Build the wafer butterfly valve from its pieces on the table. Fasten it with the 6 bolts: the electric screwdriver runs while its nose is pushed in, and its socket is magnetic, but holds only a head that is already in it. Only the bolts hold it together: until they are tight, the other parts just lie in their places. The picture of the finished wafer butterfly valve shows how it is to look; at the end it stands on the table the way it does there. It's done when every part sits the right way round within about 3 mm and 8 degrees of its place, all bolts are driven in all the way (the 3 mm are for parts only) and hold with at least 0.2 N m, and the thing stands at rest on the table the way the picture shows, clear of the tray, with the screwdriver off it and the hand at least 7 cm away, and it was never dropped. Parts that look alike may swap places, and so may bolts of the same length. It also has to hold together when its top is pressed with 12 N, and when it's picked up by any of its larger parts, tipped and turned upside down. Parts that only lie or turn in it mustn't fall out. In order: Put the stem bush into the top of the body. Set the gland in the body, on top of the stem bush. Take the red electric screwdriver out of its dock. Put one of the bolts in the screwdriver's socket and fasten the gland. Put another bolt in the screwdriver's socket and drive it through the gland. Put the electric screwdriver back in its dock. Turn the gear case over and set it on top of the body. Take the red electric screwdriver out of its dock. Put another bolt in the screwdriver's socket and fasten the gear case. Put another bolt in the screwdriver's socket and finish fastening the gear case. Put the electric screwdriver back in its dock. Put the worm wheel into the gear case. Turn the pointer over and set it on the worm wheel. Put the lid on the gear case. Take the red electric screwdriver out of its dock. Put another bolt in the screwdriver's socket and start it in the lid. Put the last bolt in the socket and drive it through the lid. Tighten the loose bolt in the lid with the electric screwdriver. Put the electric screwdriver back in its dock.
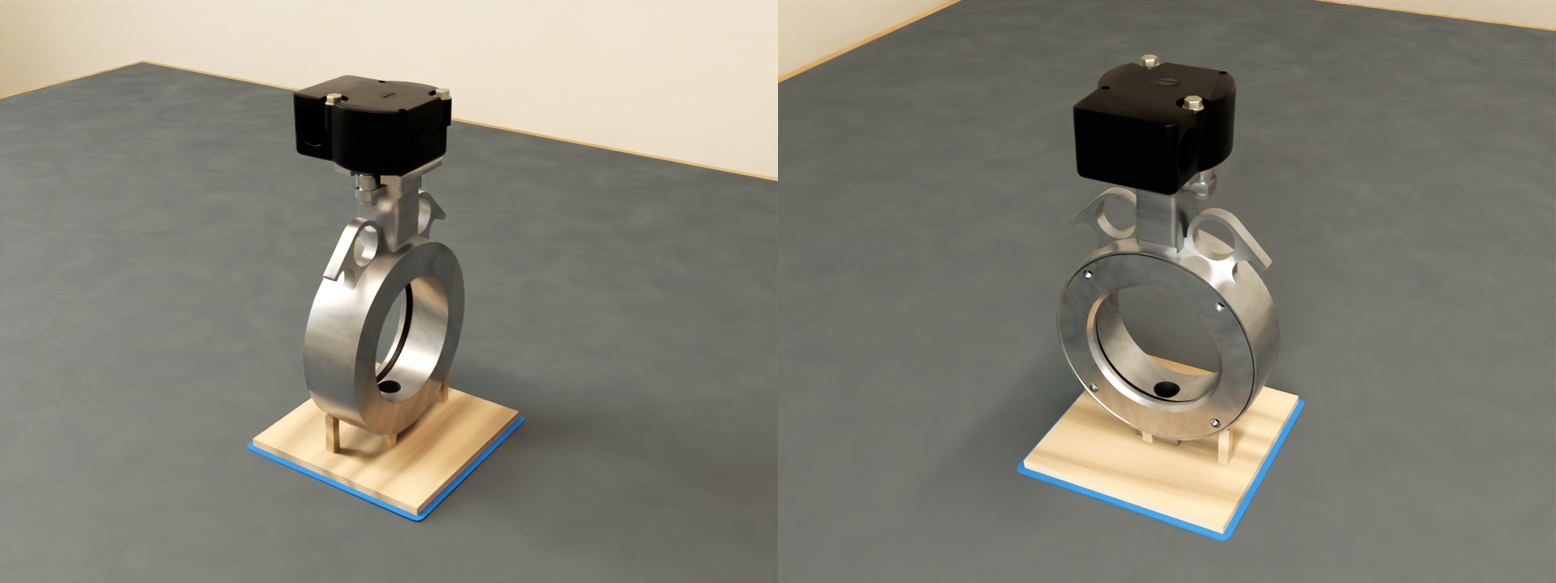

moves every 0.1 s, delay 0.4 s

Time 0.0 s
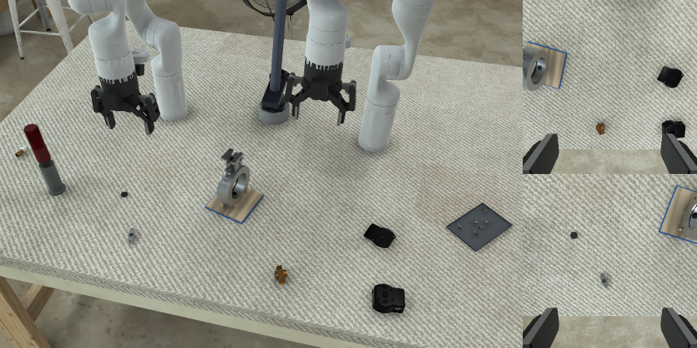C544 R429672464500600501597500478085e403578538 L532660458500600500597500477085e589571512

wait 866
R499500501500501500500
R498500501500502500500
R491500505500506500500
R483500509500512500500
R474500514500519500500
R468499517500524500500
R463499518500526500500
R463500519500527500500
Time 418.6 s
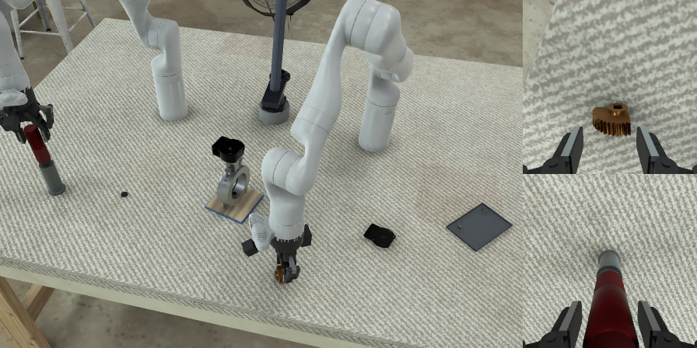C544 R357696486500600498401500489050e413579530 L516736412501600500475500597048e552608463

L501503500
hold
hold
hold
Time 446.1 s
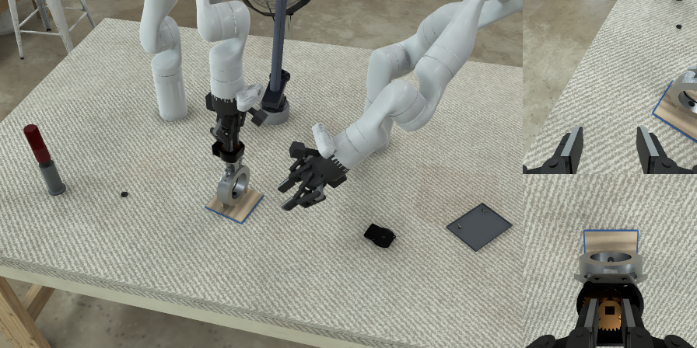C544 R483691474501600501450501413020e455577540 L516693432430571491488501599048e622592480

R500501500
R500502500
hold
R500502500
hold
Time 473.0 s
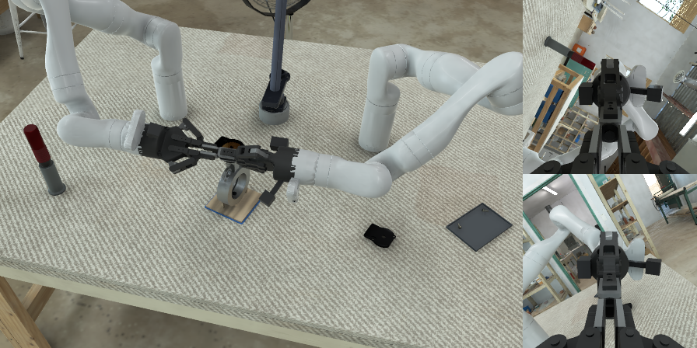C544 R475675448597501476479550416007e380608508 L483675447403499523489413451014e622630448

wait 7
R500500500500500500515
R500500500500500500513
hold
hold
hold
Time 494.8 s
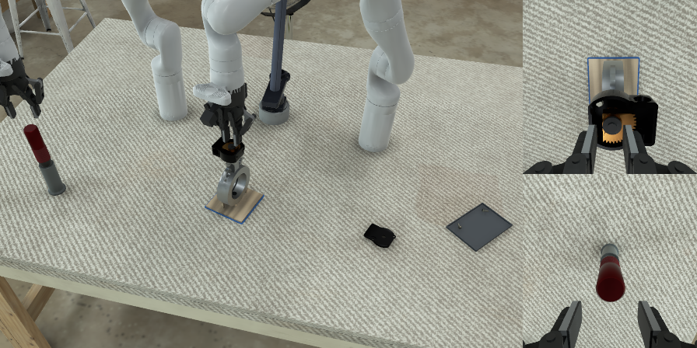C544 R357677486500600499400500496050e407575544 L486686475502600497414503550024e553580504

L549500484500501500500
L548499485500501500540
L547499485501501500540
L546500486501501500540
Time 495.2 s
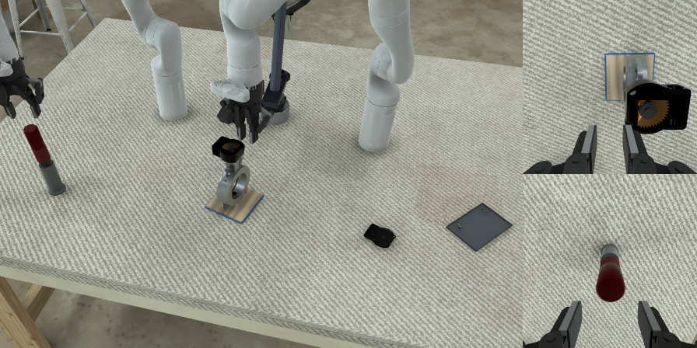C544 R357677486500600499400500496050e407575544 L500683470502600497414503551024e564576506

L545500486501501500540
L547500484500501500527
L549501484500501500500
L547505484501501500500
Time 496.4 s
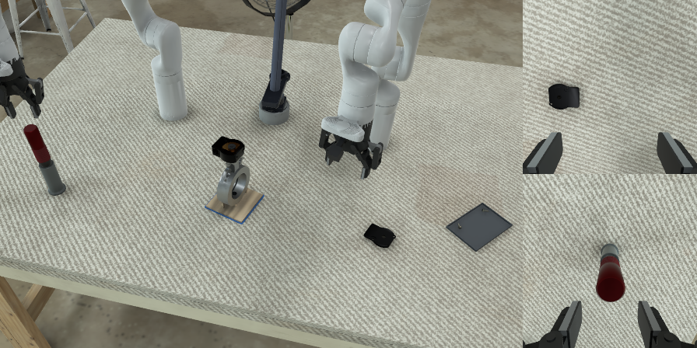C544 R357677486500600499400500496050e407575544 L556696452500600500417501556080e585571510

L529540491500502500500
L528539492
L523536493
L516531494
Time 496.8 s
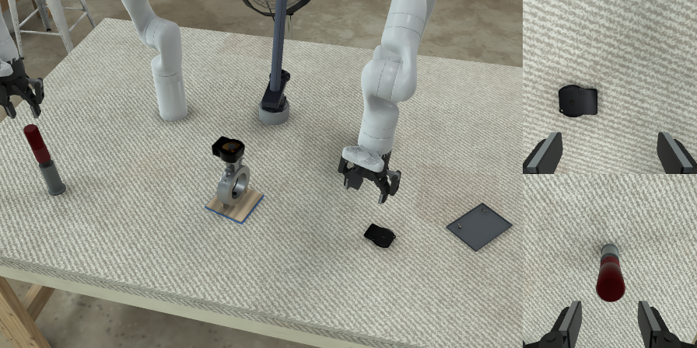C544 R357677486500600499400500496050e407575544 L568713448500600500418500557080e586575498

L511524496
L506517498
L502509498
L500504500500501500500
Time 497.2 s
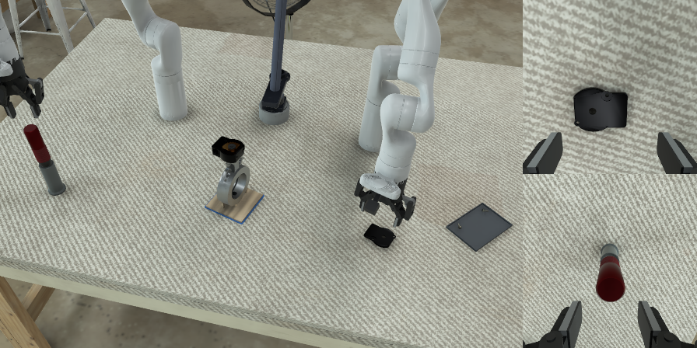C544 R357677486500600499400500496050e407575544 L577727445500600501418500558080e589580488

hold
L500500500
hold
hold
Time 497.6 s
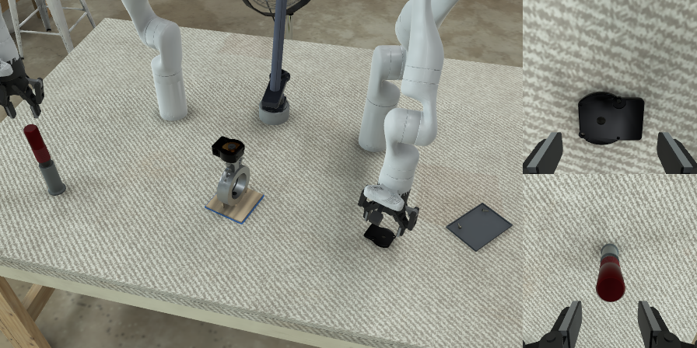C544 R357677486500600499400500496050e407575544 L579733444500600500419500558080e590584481

L500500500
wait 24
L500502500
L500506500
L500511501
L499516501
L499516501
L500514501
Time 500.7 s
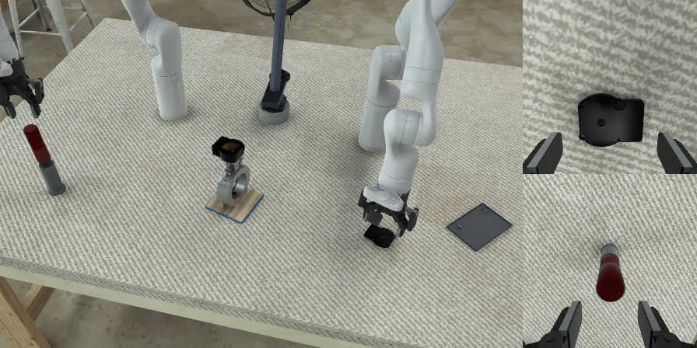C544 R357677486500600499400500496050e407575544 L579734444500600500419500559080e590585480

L501509500
L500505500
hold
hold
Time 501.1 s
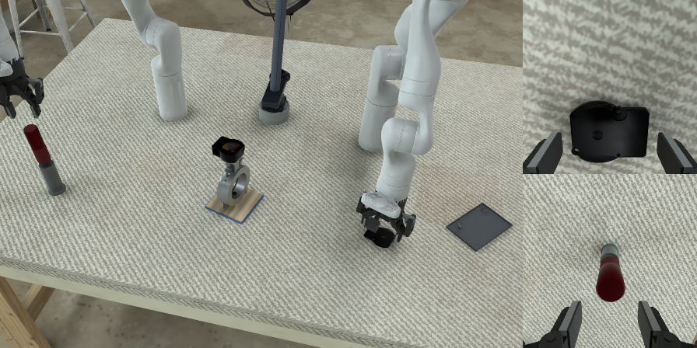C544 R357677486500600499400500496050e407575544 L579740445500600501419500559080e589588476

hold
hold
hold
hold
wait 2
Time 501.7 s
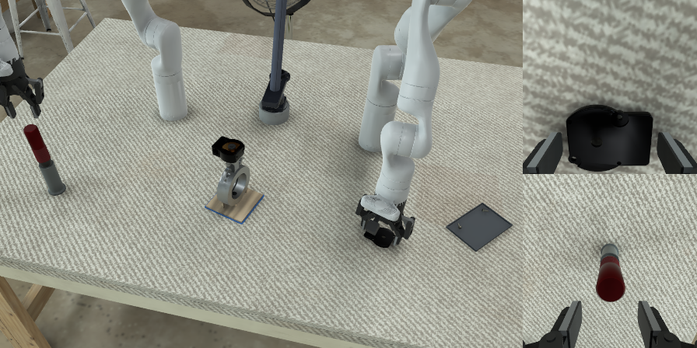C544 R357677486500600499400500496050e407575544 L579742445500600500419500559080e588589474

hold
hold
hold
L500500500500499499491
hold
L500500500500500500500
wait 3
L500500500500500500489
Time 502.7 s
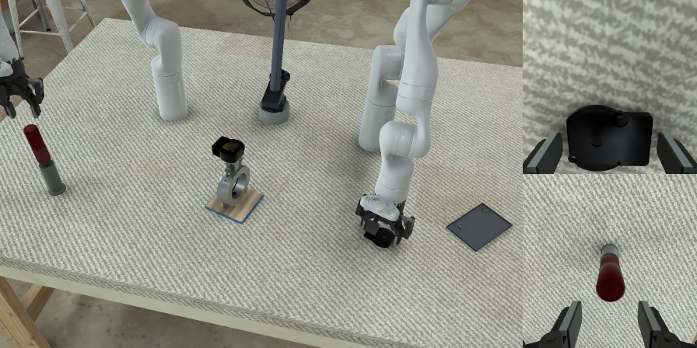C544 R357677486500600499400500496050e407575544 L579742445501600500419501558074e587589474

hold
hold
hold
hold
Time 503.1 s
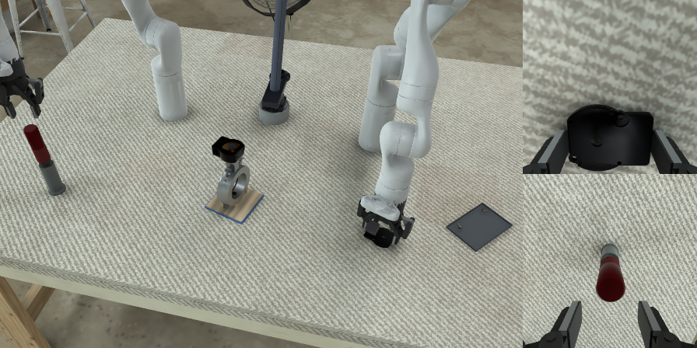C544 R357677486500600499400500496050e407575544 L579742445501600500419500558069e587589474

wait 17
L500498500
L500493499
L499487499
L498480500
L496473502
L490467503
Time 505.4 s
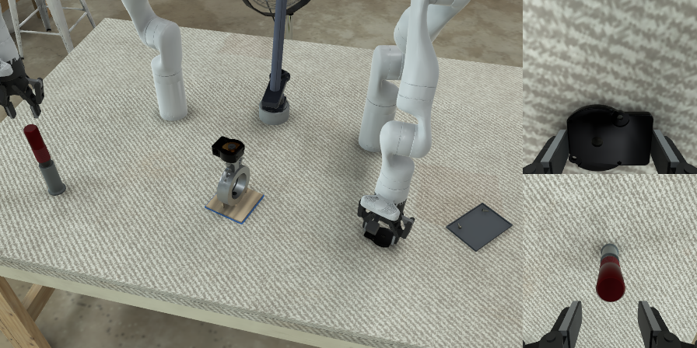C544 R357677486500600499400500496050e407575544 L579741444501600500419501558069e588589475

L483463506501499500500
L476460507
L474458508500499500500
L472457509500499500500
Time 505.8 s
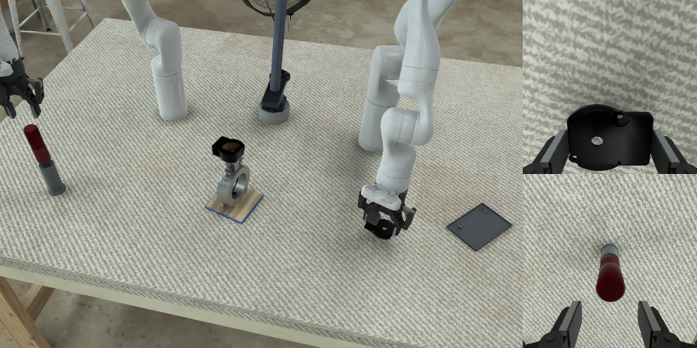C544 R357677486500600499400500496050e407575544 L577730445501600500419501558069e588582484

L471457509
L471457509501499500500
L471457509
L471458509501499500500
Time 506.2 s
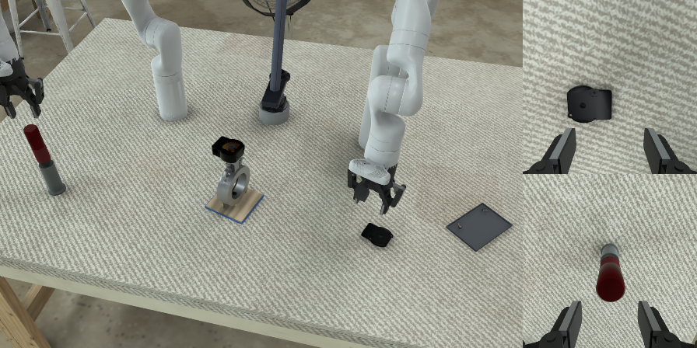C544 R357677486500600499400500496050e407575544 L566712449501600500418501557060e585575500

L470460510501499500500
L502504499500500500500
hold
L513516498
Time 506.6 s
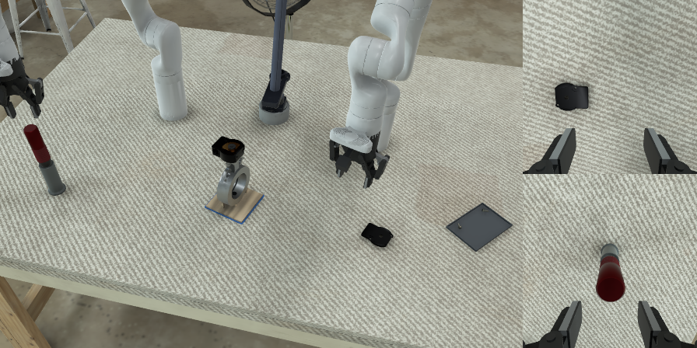C544 R357677486500600499400500496050e407575544 L554693453500600500417500555060e584571512

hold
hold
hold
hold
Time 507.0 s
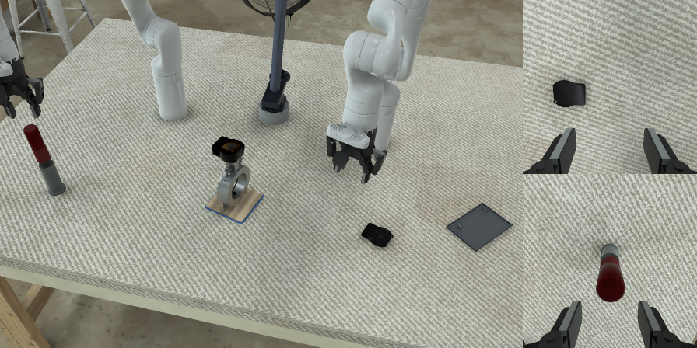C544 R357677486500600499400500496050e407575544 L554694452500600499417500556060e584571512

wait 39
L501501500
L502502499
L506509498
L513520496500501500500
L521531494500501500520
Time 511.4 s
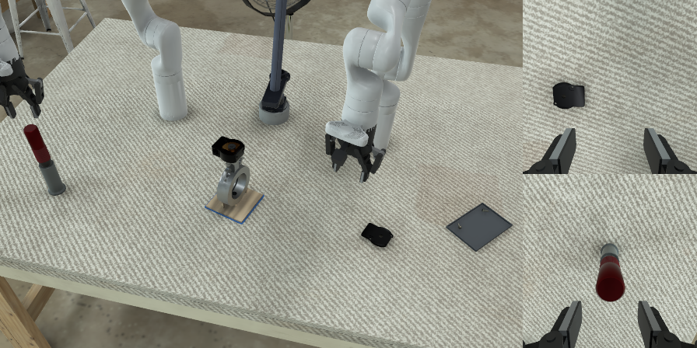C544 R357677486500600499400500496050e407575544 L554694452500600500417500555060e584571511

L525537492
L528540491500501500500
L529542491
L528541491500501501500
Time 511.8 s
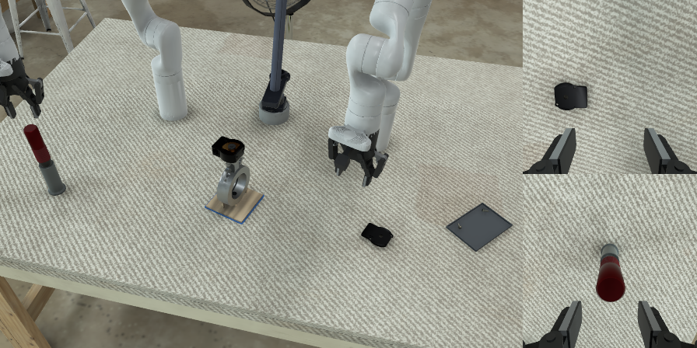C544 R357677486500600499400500496050e407575544 L559700451501600500417501556060e584572507

L525539493
L519535494
L512529497
L507520498
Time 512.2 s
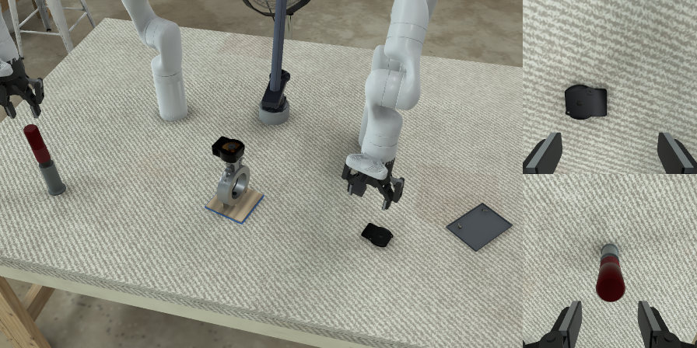C544 R357677486500600499400500496050e407575544 L570718447501600501418500557080e587578493

L502510499
L500504499
hold
hold
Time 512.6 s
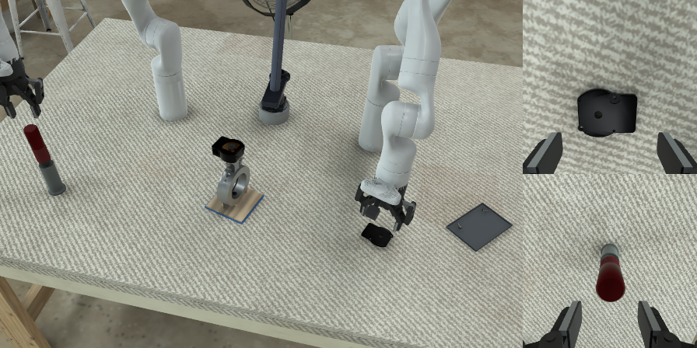C544 R357677486500600499400500496050e407575544 L578732445500600501418499557080e589584482

hold
hold
hold
hold
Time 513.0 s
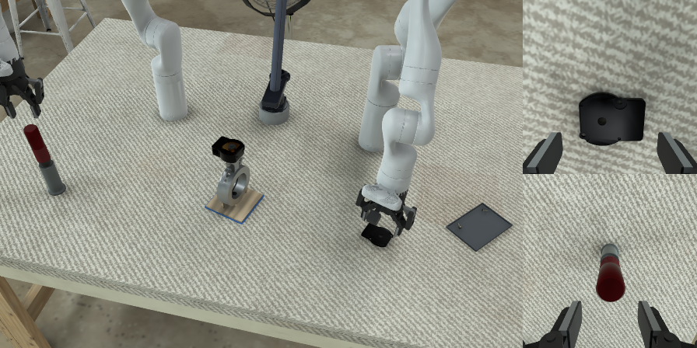C544 R357677486500600499400500496050e407575544 L578733445500600500418500558080e588584481

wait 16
L500501500
L500504500500501500500
L499508501501501499500
L499514501
L499517500
L500515501
L499511501
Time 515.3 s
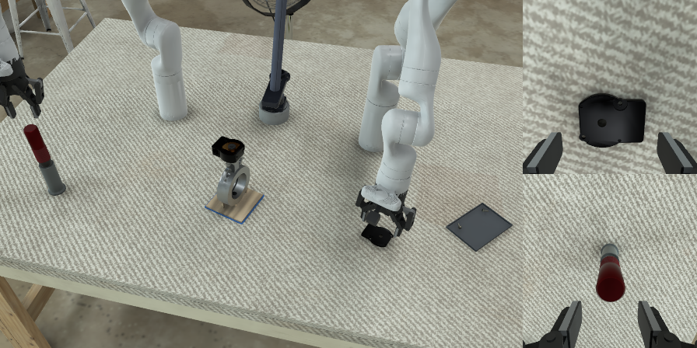C544 R357677486500600499400500496050e407575544 L578735445500600501419500558080e588585479

L500506500
L500503500
hold
hold
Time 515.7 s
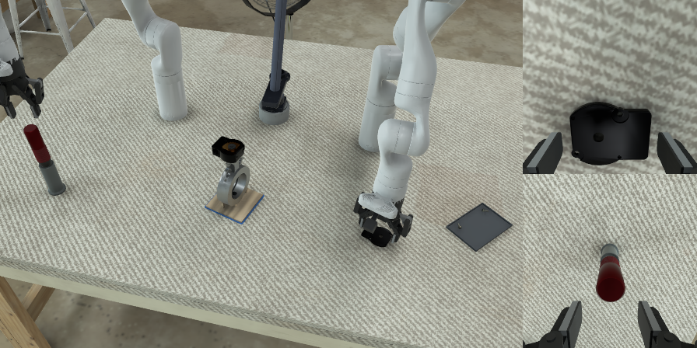C544 R357677486500600499400500496050e407575544 L577741445501600501419500558080e586589474

L500500500
hold
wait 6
L500500500500500500491
hold
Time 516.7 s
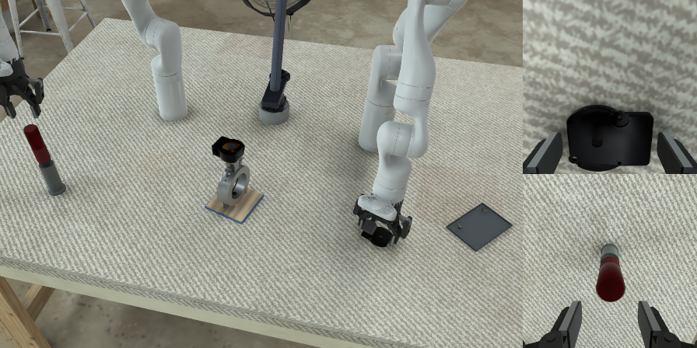C544 R357677486500600499400500496050e407575544 L577742445501600501419500558080e586589474

hold
hold
L500500500500500500490
hold
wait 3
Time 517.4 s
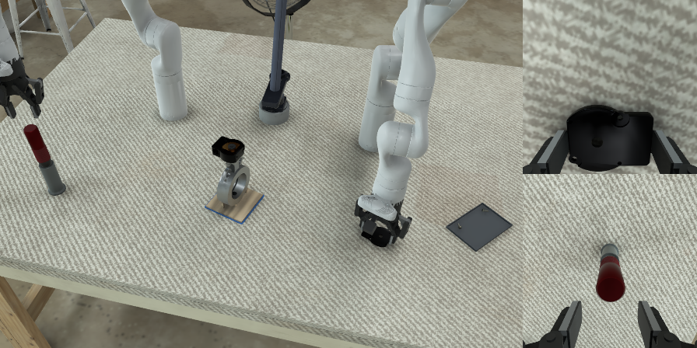C544 R357677486500600499400500496050e407575544 L577742445501600501419500558069e586589474

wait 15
L500499500
L500497500
L500492499
L499486500
L497479500
L494472502
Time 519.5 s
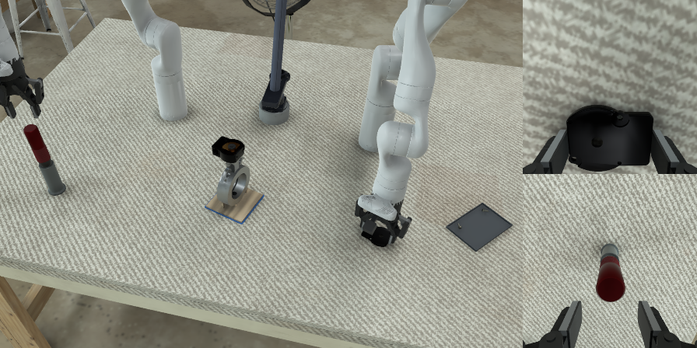C544 R357677486500600499400500496050e407575544 L577742445501600501419500558069e586589474

L488465504
L482461506
L476459508500499500500
L473458509
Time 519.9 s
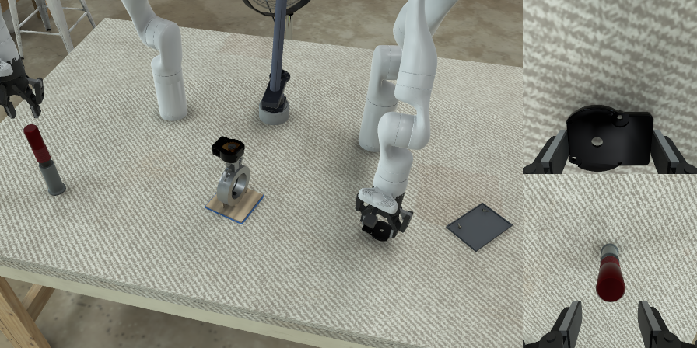C544 R357677486500600499400500496050e407575544 L576733445501600501419500558069e587584481

L472457510501499500500
L472458509501499500500
L471458509501499500500
L471457508501499500500
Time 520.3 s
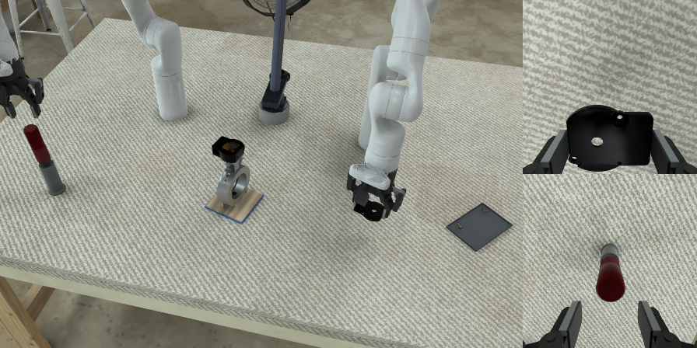C544 R357677486500600499400500496050e407575544 L567715449500600500418500557069e585576497

L472457508
L472461509500499500500
L471467509500498500500
L467474510
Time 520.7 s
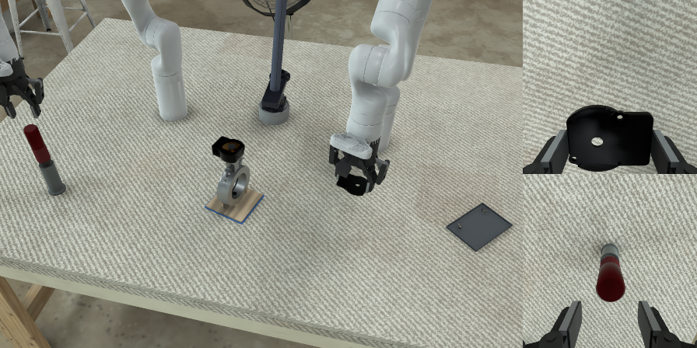C544 R357677486500600499400500496050e407575544 L555697453500600500417500556069e584572510

L461484512501499500500
L455492514
L451498516501499500500
L450499516500499500500
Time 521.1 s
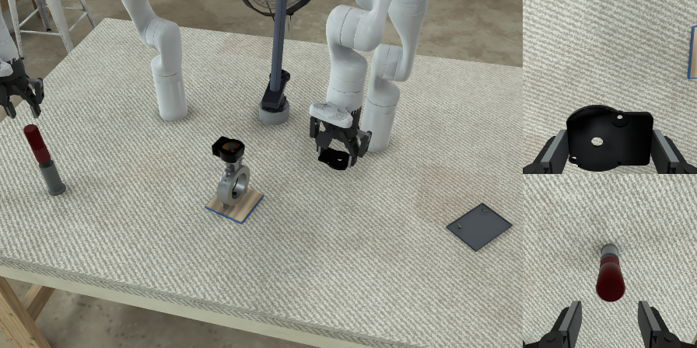C544 R357677486500600499400500496050e407575544 L542682457500600500416500554069e583570516

L450501517500499500500
L450501516
L450500517500499501500
L450499517
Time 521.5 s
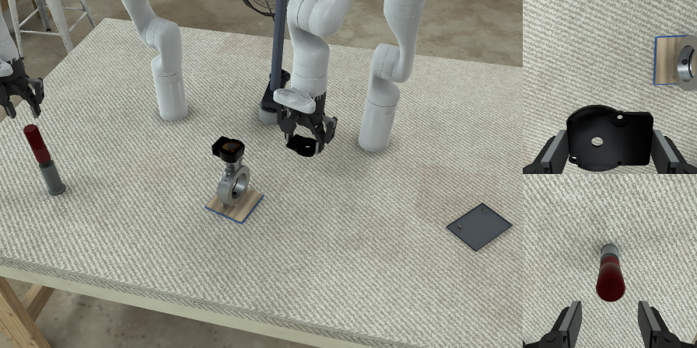C544 R357677486500600499400500496050e407575544 L522680463500600501415500553069e576572512

L451500516499499500500
L454503514
L461505513500499501500
L471509510
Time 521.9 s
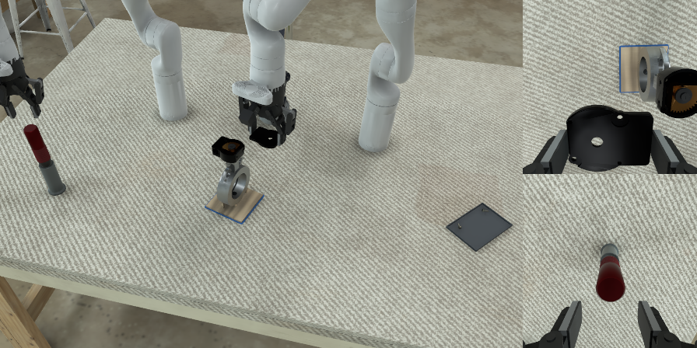C544 R357677486500600499400500496050e407575544 L500680470499600501415499552069e565575508

L484512506
L494511502
L499507500
L500503500
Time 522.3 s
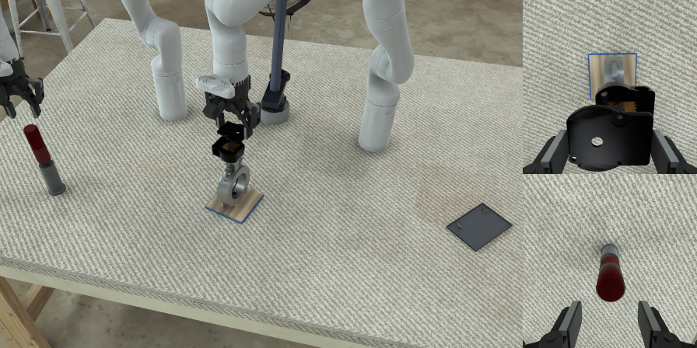C544 R357677486500600499400500496050e407575544 L484682476500600501414499551069e553580505

hold
hold
hold
hold
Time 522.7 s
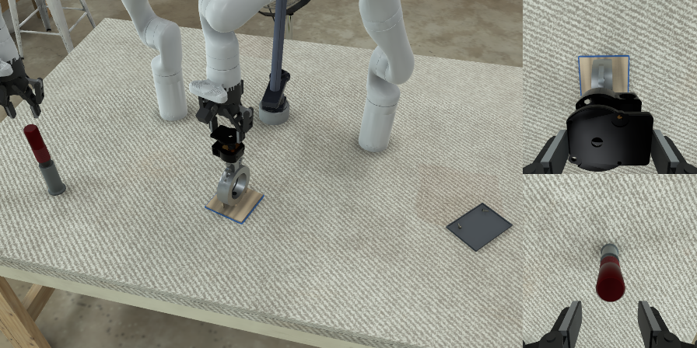C544 R357677486500600499400500496050e407575544 L482685477499600501414499551069e551581504

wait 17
L500501500
L500503500
L500508501
L501511501
L501512501
L500509500
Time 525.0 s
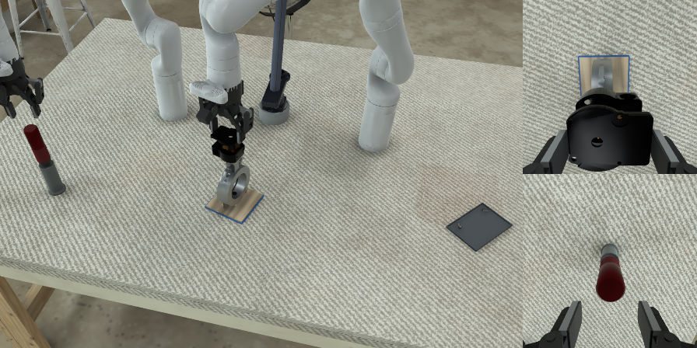C544 R357677486500600499400500496050e407575544 L482686477499600501414499551069e551581504

L500506500
hold
L500501500
hold
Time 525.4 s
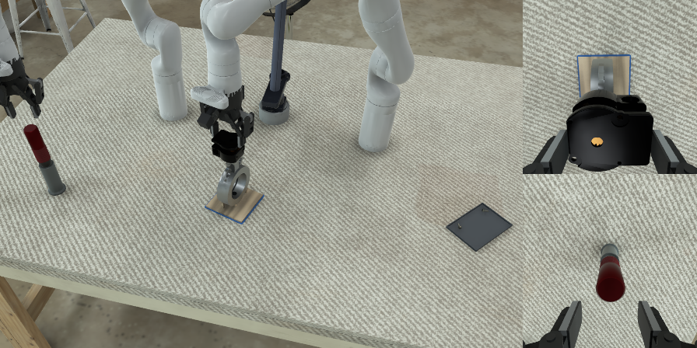C544 R357677486500600499400500496050e407575544 L482690477499600501414499551069e550581503

hold
hold
hold
L500501500
L500502500
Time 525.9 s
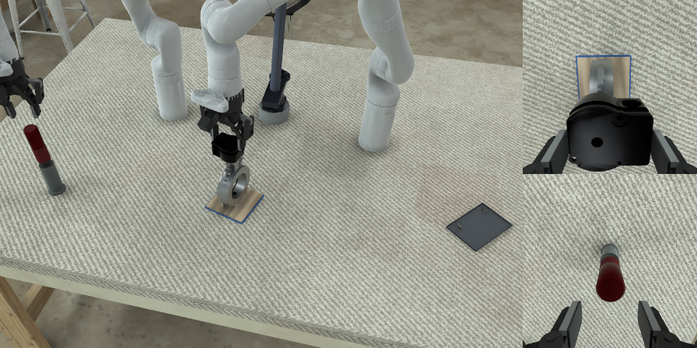C544 R357677486500600499400500496050e407575544 L482691477499600501414499551069e550582503

L500503500
L500504499
L500504500
L500504500
L500503500
L500504500
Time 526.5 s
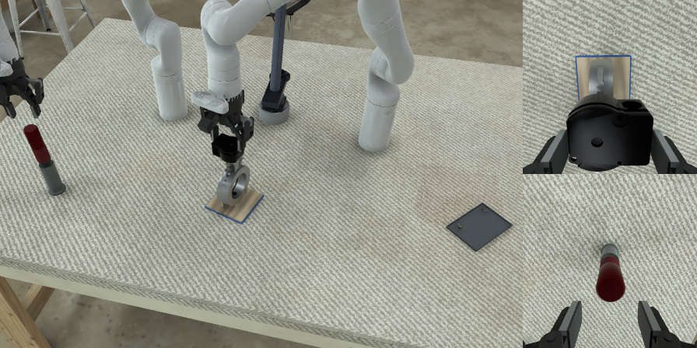C544 R357677486500600499400500496050e407575544 L482692477499600501414499551069e550582503

L500505500
hold
hold
L500504500
hold
L500503500
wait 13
L500501500
L500500500
hold
L500500500500500500514
L500500500500500500511
hold
hold
hold
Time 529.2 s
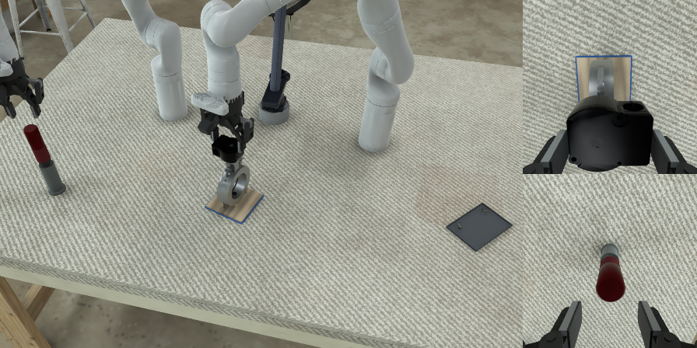C544 R357677486500600499400500496050e407575544 L482693477499600501414499551069e550582503

hold
hold
hold
hold
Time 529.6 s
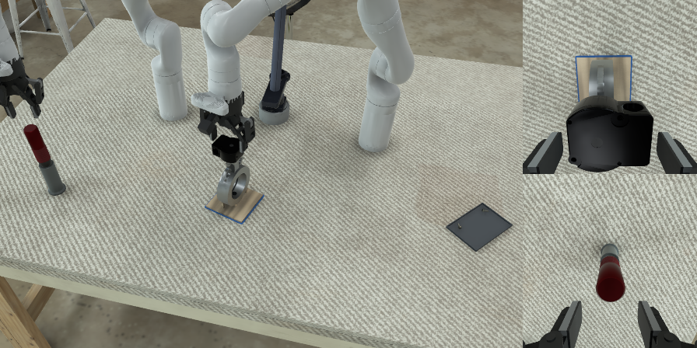C544 R357677486500600499400500496050e407575544 L482693477499600501414499551080e550582503

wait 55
R500503500
R500508500
R500518499
R499526499
R500530500
R499529500
R500526500500500500500
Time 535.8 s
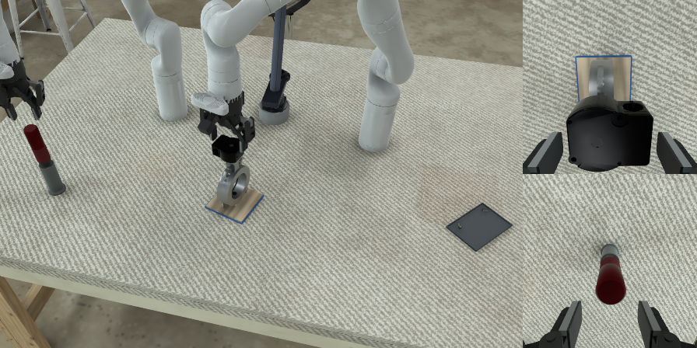C544 R357680486500600499400500496050e406575543 L482693477499600501414499551080e550582503

R500522500
R500514500
R499506500
R499501500
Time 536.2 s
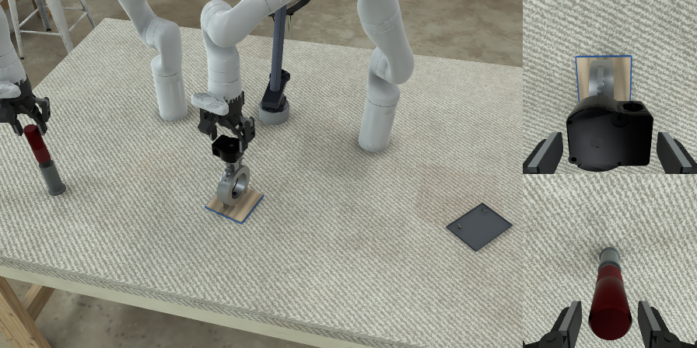C544 R357693486500600500400500496050e404577539 L482693477499600501414499551080e550582503

R500501500
hold
hold
hold
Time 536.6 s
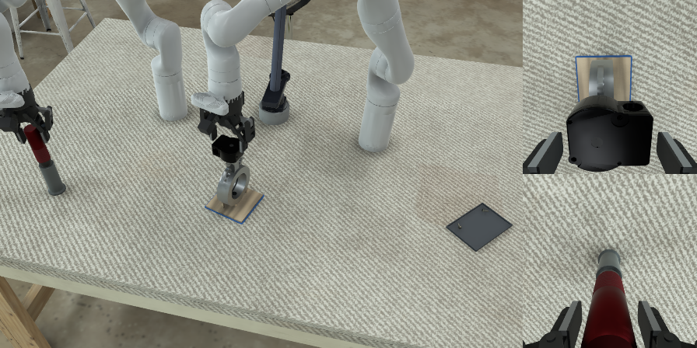C544 R356697486500600499400500496050e403578538 L482693477499600501414499551080e550582503

R500500500500500500486
hold
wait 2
R500500500500500500488
hold
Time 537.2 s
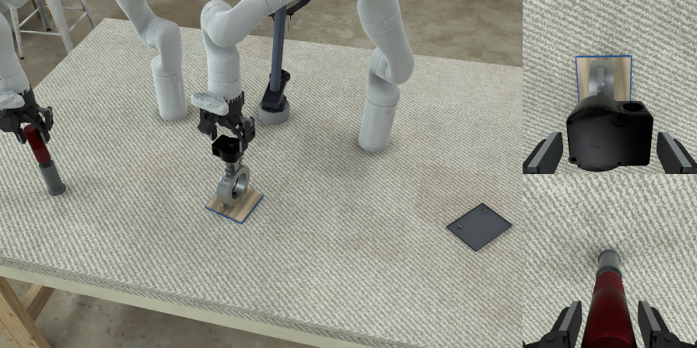C544 R356697486500600499400500496038e403578537 L482693477499600501414499551080e550582503

R500499500
hold
hold
hold
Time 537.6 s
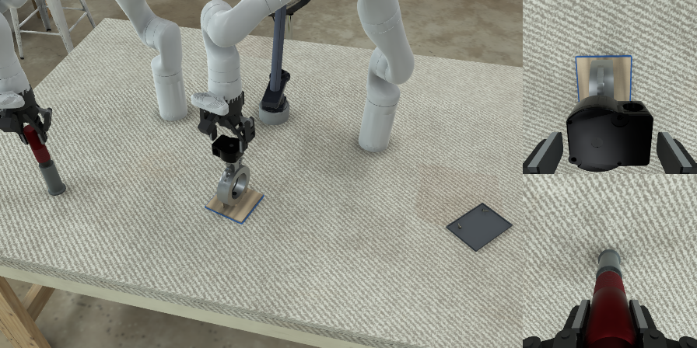C544 R357697486500600499400500496035e403578537 L482693477499600501414499551080e550582503

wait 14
R500498500 L500499500
R500496500
R500490500 L500495500
R500483500 L500490500
R499475499 L504483499500499500500
R499468499 L511481498
R500465500 L523481496500498500500
R501465500 L535484495500497500500
